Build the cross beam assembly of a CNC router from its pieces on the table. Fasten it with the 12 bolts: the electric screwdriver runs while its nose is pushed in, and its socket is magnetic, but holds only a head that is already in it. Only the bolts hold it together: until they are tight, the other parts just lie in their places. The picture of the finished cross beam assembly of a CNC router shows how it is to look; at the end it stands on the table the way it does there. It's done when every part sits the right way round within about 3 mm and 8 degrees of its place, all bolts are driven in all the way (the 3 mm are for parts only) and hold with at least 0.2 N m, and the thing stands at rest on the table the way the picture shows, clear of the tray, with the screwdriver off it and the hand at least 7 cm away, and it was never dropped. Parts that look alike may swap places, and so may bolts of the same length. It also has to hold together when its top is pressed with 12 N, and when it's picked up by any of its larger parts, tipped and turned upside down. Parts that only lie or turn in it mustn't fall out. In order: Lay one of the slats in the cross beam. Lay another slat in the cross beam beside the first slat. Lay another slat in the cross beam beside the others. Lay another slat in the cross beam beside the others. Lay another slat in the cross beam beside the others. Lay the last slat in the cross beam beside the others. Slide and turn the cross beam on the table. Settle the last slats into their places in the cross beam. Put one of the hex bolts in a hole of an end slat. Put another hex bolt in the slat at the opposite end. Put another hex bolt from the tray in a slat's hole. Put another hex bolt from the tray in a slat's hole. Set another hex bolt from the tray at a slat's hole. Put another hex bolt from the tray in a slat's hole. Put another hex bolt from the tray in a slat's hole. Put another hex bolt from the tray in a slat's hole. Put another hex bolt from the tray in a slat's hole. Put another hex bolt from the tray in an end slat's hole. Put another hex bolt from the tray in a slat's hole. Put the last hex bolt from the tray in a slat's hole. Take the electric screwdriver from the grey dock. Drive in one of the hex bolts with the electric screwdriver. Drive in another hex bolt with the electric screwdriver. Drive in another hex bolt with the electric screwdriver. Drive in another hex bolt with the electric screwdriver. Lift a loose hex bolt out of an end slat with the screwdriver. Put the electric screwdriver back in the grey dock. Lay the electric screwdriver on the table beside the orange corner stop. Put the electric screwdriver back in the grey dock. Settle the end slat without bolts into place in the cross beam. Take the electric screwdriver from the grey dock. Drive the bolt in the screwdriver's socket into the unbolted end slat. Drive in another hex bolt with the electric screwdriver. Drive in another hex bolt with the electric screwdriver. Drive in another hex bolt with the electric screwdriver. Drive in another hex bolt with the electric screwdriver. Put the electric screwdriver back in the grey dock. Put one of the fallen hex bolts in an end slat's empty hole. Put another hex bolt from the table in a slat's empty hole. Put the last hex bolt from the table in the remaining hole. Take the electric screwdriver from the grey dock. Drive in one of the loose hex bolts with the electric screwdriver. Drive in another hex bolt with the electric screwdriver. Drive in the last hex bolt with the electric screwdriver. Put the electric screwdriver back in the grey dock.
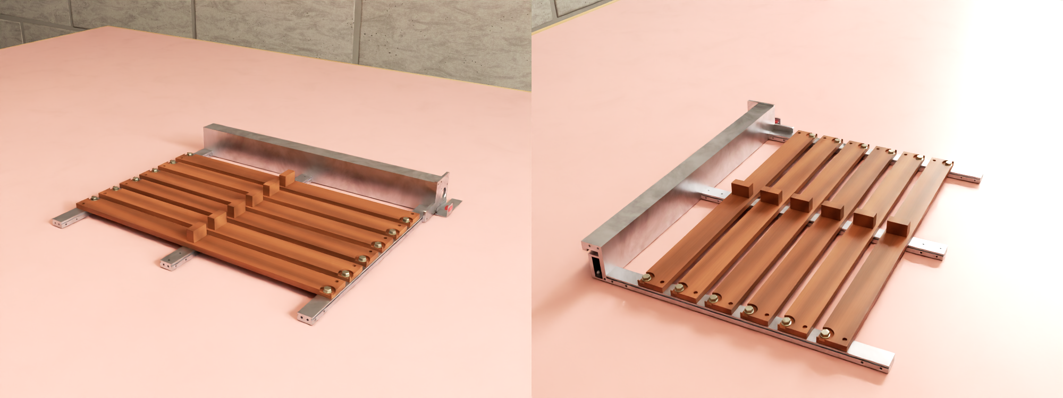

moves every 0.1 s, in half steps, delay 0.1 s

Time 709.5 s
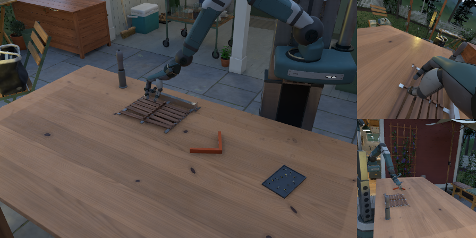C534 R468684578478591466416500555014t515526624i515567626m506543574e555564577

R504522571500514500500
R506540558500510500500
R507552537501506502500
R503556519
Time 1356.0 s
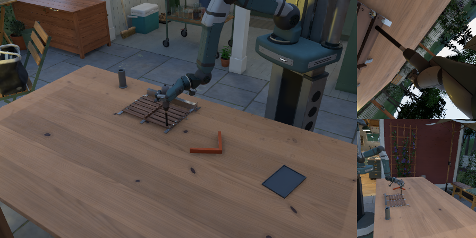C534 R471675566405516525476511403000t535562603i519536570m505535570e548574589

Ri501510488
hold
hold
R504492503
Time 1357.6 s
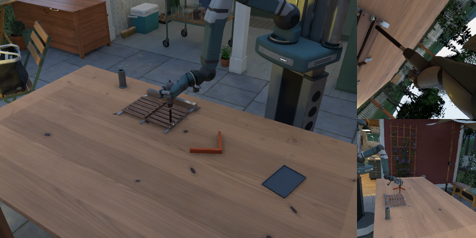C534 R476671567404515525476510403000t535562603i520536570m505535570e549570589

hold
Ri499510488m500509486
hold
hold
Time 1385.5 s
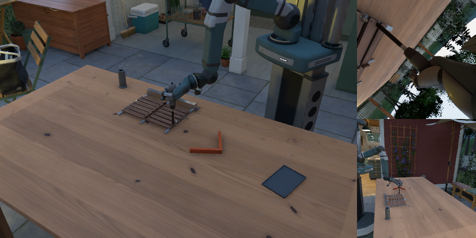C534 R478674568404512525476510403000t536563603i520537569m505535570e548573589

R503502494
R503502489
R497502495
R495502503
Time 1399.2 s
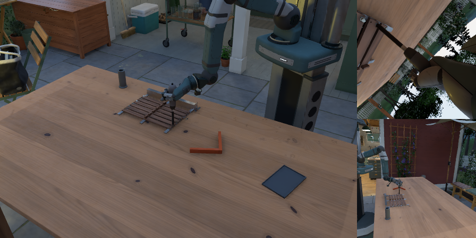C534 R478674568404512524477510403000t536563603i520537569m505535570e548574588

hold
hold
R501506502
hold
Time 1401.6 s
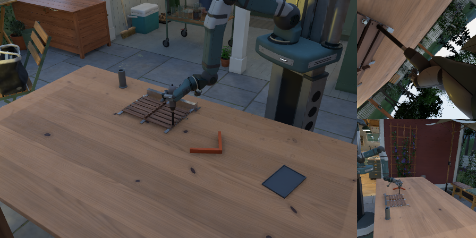C534 R478675567404513524477510403000t536563603i520537569m506535570e547574588

hold
R499506503
hold
hold
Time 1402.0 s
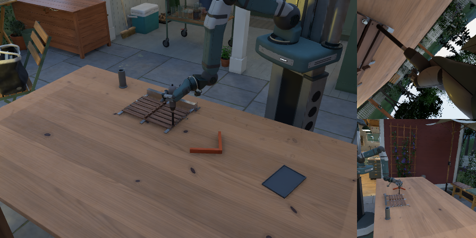C534 R478676567404513524477510403000t536563603i520537569m506535570e547575588

hold
hold
hold
hold
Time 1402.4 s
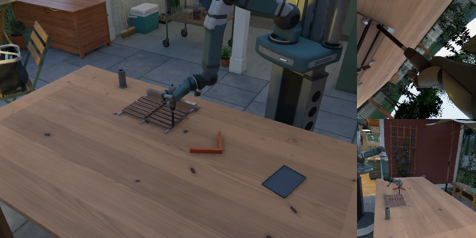C534 R478676568404513524477510403000t536563603i520537569m506535570e547575588

hold
R501506502m500508487
hold
hold
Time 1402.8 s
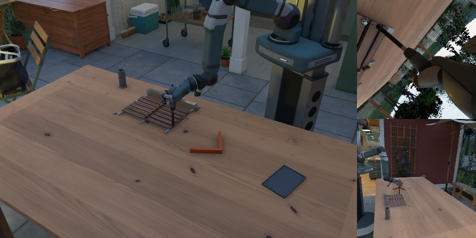C534 R478676567404512524477510403000t536564603i520537569m505535570e547575588

hold
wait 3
R499502503
R501500502
R506498490509496504500
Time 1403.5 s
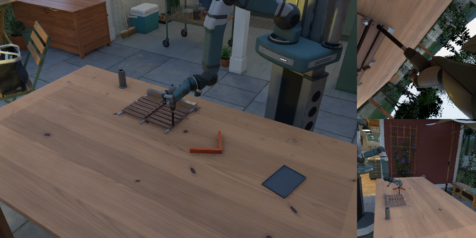C534 R478676567404513524477510403000t536564603i520537569m505535570e547575588

R512496471521490509500
R517496459528486514500
R519498456529484516500m501508487
R521502455529484516500
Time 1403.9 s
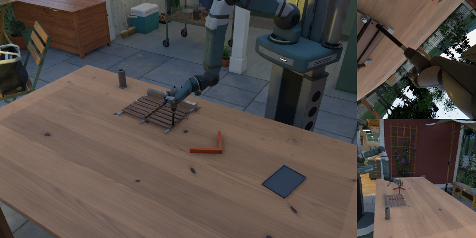C534 R480674562402505519482521404000t536564603i520537569m505535570e549574585

R524504455529484516500
R524504460526486515500
R523506467523488513500m501509488
R517502477516490509500
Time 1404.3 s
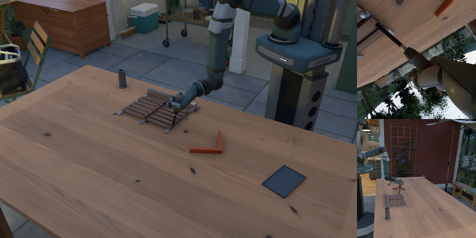C534 R484674553401491508489539408000t536563603i520537569m506535569e551576580

R509496491
R498488501497500499500
R491478509491504496500i500509488
R492482511493504495500m500509488
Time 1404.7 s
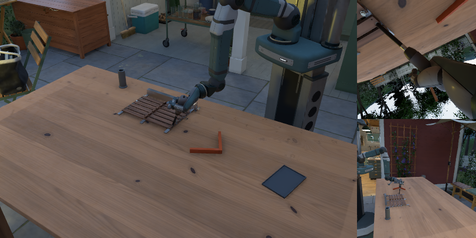C534 R486673550401487504490544411000t536563603i520537569m506535569e552576578

hold
hold
R500498500
hold
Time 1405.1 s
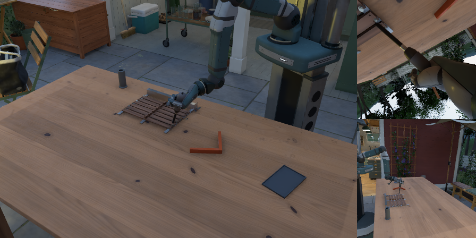C534 R485671552401489506490541410000t536564603i520537569m506535569e552574580

hold
R498494505496502497500
R494478519490506494500
R490466537484510491500m500509489
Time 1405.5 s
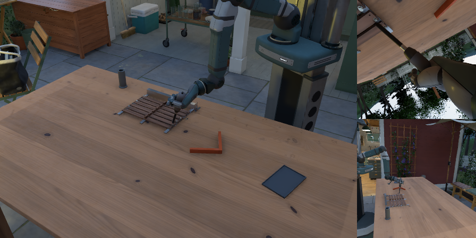C534 R485670552401489507489540409000t536564603i520537569m506535569e552573580

R490470553477514487500
R492482566475518486500
R496494573475518486500
R500502575474518489500
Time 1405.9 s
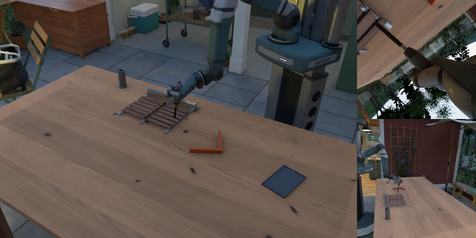C534 R483665563402499517483527405000t536564603i520537569m505535570e552567586

R504510575475518491500
R506516565479516491500
R504520541488510495500
R502520517
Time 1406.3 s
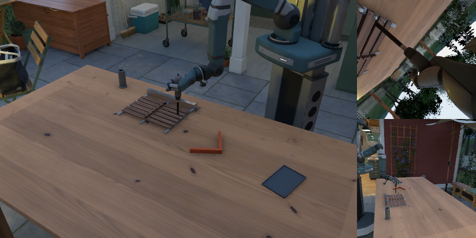C534 R484668578405511529472511405000t536564603i520537569m505535570e549567593

R500512504i501509489
hold
hold
hold
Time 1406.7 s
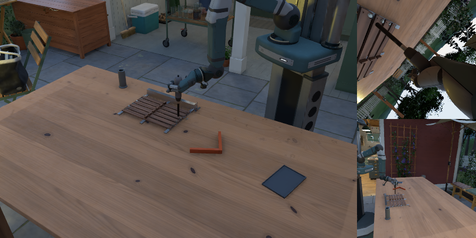C534 R484671580405511531470510405000t536564603i520537569m505535570e548569594

hold
hold
hold
hold
hold
Rm501509488
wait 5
Rm500509488
hold
hold
hold
Ri501508488
hold
R500500496
R495502487499498498500
R492502477499496498500
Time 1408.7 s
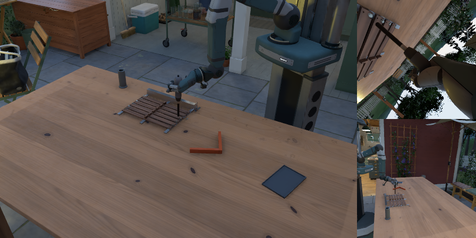C534 R484671580405511530471510405000t536564603i520537569m506535570e548569594

R492502473498496501500
R494504476498496501500
R497506486
R499506494
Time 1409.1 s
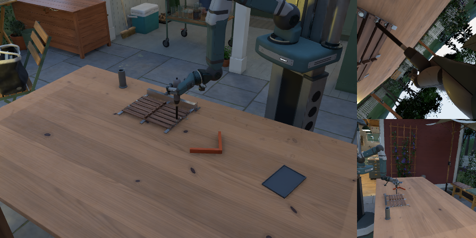C534 R483672575405511528473509404000t536564603i520537569m506535570e548571591

R501506497i500509488
R501504497
R501502497
R502504499
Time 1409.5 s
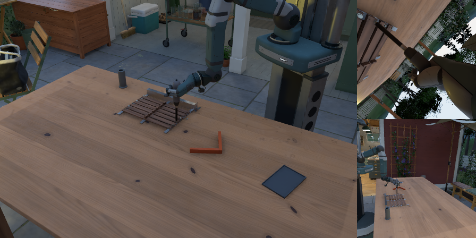C534 R482673574404511527474509404000t536564603i520537569m505535570e547572591

hold
hold
hold
hold
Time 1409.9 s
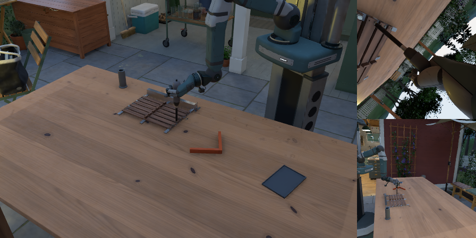C534 R482673574404511527474509404000t536564603i520537569m505535570e547572591

hold
R500502500500500500500
hold
hold
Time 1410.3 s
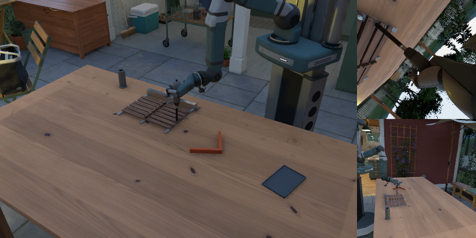C534 R482673574404511527474509404000t536564603i520537569m505535570e547572591

hold
hold
Ri501508489
hold
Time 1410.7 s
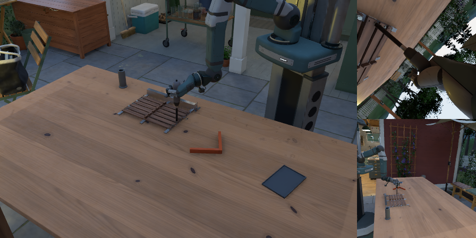C534 R482673574404511527474509404000t536564603i520537569m505535570e547572591

hold
hold
hold
Rm501508487
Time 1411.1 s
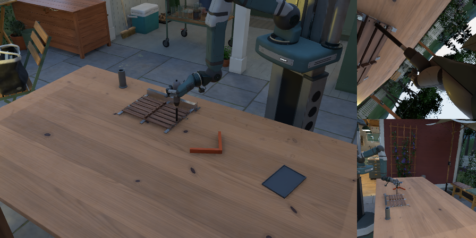C534 R482673574404511527474509404000t536564603i520537569m505535570e547572591

hold
R501502502
hold
R501502502500500500500
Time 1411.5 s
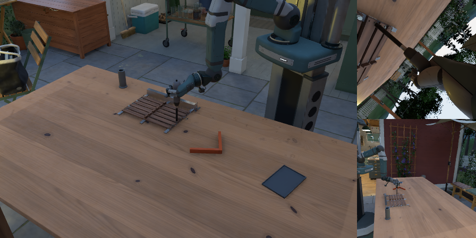C534 R482673574404511527474509404000t536564603i520537569m506535569e547572591

hold
hold
hold
R500504500i501509489m500509488
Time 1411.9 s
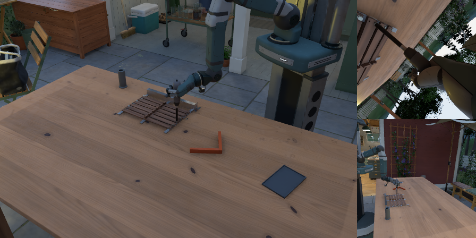C534 R483673574404512527474510404000t536564603i520537569m506535569e547572591

hold
R500506500
Rm501509488
hold
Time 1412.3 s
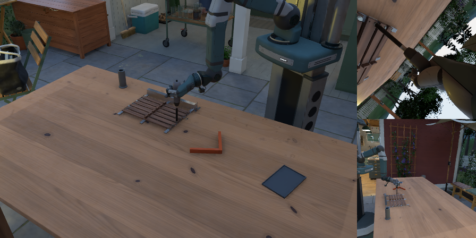C534 R483674574404512527474509404000t536564603i520537569m505535569e547573590

R501504502
hold
hold
R499506503
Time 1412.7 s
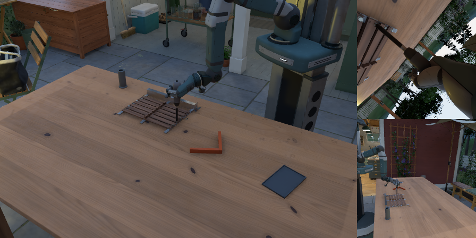C534 R483674574404512527474509404000t536564603i520537569m505535569e547573590

hold
R501504502
Ri502508489m501509489
R500504500
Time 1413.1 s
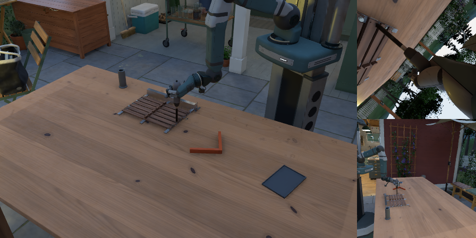C534 R483674574404512527474509404000t536564603i520537569m506535569e547573591

hold
hold
R501506502i501508489
hold
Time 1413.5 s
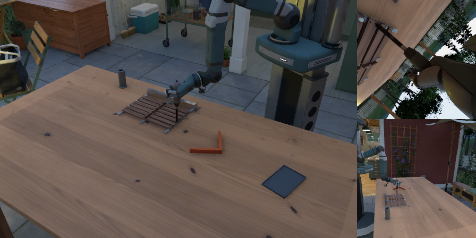C534 R482674574404512527474510404000t536564603i520537569m506535569e547573590

hold
hold
Ri500508489
Rm500509489
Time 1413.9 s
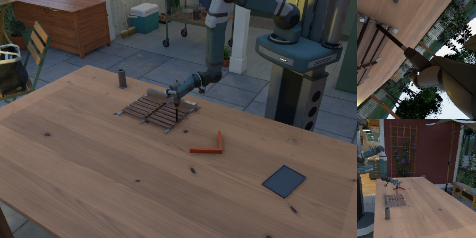C534 R483674574404512527474510404000t536564603i520537569m506535569e547573590

R501506502
hold
hold
hold
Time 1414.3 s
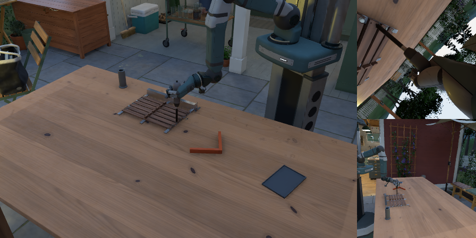C534 R483674574404512527474509404000t536564603i520537569m505535570e547573590

R498506501
hold
R501506502
hold
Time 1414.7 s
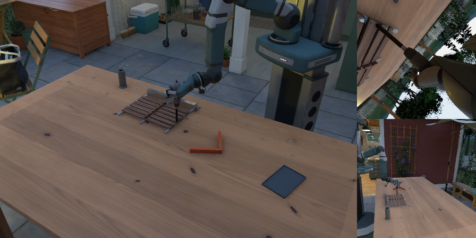C534 R482675574404512527474509404000t536564603i520537569m505535570e547574590

Rm501509488
hold
R501506502
hold
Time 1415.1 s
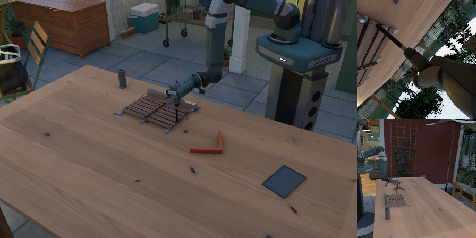C534 R483675574404512527474509404000t536564603i520537569m505535570e547574590

hold
R499506503i501508488
hold
R501506502
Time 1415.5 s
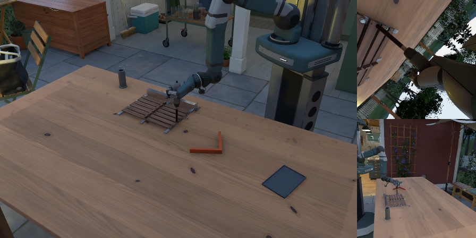C534 R483675574404512527474509404000t536564603i520537569m506535570e547574590

R500506500
hold
R501506502
hold
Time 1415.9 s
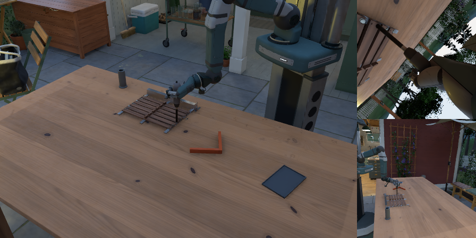C534 R482675574404512527474509404000t536564603i520537569m506535570e547574590

hold
hold
hold
hold
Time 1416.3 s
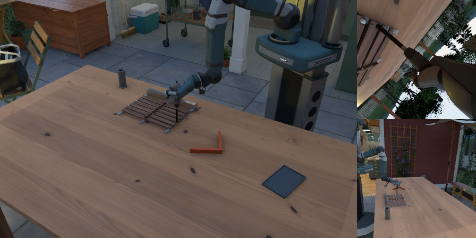C534 R483675574404512527474509404000t536564603i520537569m506535570e547574590

hold
R501506502
hold
R500506500
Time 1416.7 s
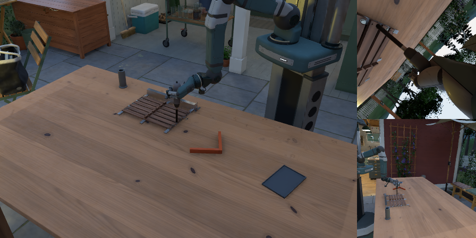C534 R483675574404512527474509404000t536564603i520537569m506535570e547574590

hold
R501508502m500508487
hold
hold
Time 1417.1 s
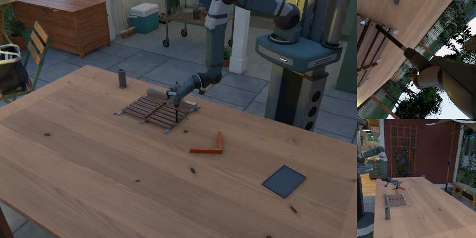C534 R483676574404512527474510404000t536564603i520537569m505535570e547575590

hold
hold
hold
hold
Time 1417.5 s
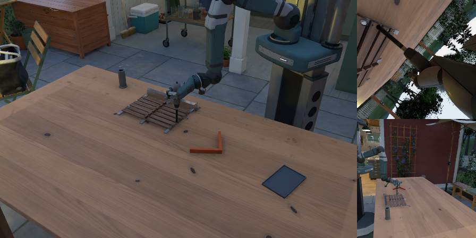C534 R483676574404512527474509404000t536564603i520537569m505535569e547575590

hold
R501508502
hold
Rm501509488
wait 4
Ri502508489
hold
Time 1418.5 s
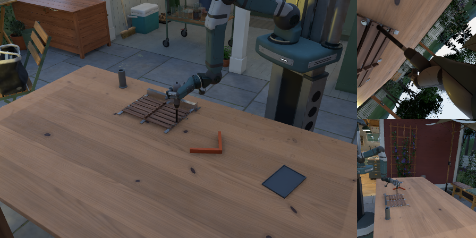C534 R483676574404512527474509404000t536564603i520537569m505535569e547575590

R501504502
R501502502m501509488
R502500495505498504500
R508498477515492508500
R516498462526486511500i501508489
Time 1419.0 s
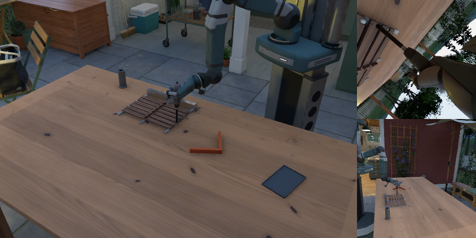C534 R483675573404510526475512404000t536564603i520537569m506535569e547574590

R522498456530484513500
R523500458528484514500
R525504457528484514500
R526506459526484515500
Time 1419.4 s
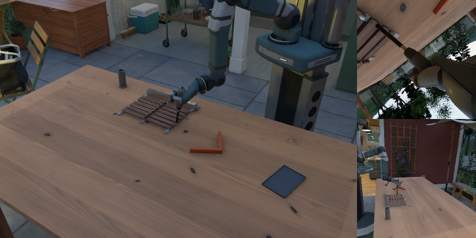C534 R487674563401496516484531406000t536564603i520537569m506535569e549574585

R522506465523486513500i500508489
R517506473516490509500
R510500485509494504500
R502492499500498500500
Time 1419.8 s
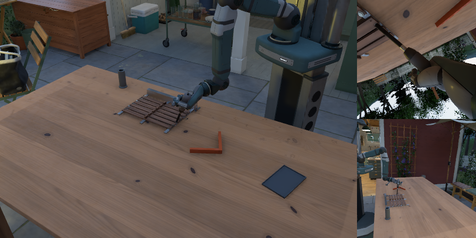C534 R491674556401486506488544411000t536564603i520537569m506535569e551577580

R493482508494502497500
R491480512490504494500
hold
hold
